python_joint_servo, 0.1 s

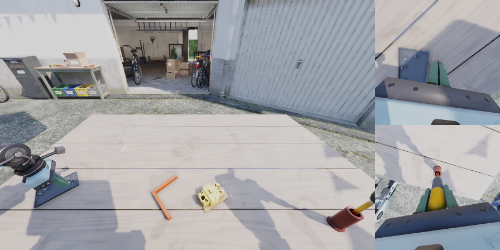R joints 106 90 -61 103 94 -107 -15, 385 -547 265, 0 0 -100, 47 -88 0, 31. L joints 94 76 -78 85 -86 70 -45, 500 511 73, 14 -17 -98, -79 -62 0, 2. Torso joints 400. Base. Camera 205 0 563, 83 0 -56, 0 -100 0
right.servo_j([1.844, 1.573, -1.062, 1.792, 1.641, -1.868, -0.265])
right.gripper.move(0.031)
left.servo_j([1.644, 1.322, -1.356, 1.492, -1.497, 1.220, -0.779])
left.gripper.move(0.002)
torso.move(0.400)
base.move(0.000, 0.000, 0.000)

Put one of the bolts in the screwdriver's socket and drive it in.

right.servo_j([1.867, 1.548, -1.029, 1.792, 1.649, -1.924, -0.239])
right.gripper.move(0.000)
left.servo_j([1.593, 1.350, -1.318, 1.613, -1.390, 1.114, -0.838])
left.gripper.move(0.000)
